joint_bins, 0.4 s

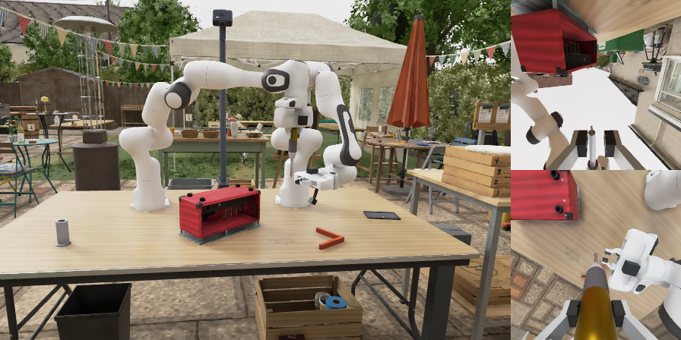R joints 37 36 37 65 -20 87 -146, 404 258 1148, -3 -2 -100, -59 80 0, 34. L joints 1 4 -27 163 84 90 13, 393 296 954, 35 -94 -6, 94 35 0, 17. Camera 1767 -81 1281, -97 14 -19, 13 99 2

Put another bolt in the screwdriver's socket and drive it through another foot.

85 63 143 217 161 97 118 76 109 120 107 121 81 103 171 55
